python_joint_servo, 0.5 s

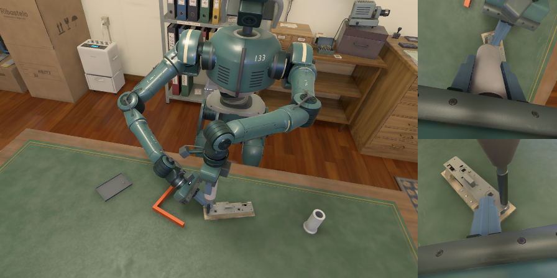R joints 54 38 -79 84 -65 31 -64, 520 -36 38, 23 83 -52, 97 -26 1, 0. L joints 91 -1 -86 53 -90 93 -46, 548 -35 190, -1 -3 -100, -98 18 1, 37. Torso joints 359. Base. Camera 996 1 796, -73 -9 -68, -17 98 6
right.servo_j([0.947, 0.662, -1.375, 1.459, -1.128, 0.549, -1.111])
right.gripper.move(0.000)
left.servo_j([1.585, -0.023, -1.505, 0.921, -1.569, 1.615, -0.801])
left.gripper.move(0.037)
torso.move(0.359)
base.move(0.000, 0.000, 0.000)

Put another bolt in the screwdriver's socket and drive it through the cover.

right.servo_j([0.948, 0.658, -1.382, 1.451, -1.132, 0.552, -1.107])
left.servo_j([1.576, -0.032, -1.511, 0.904, -1.570, 1.612, -0.810])
left.gripper.move(0.027)
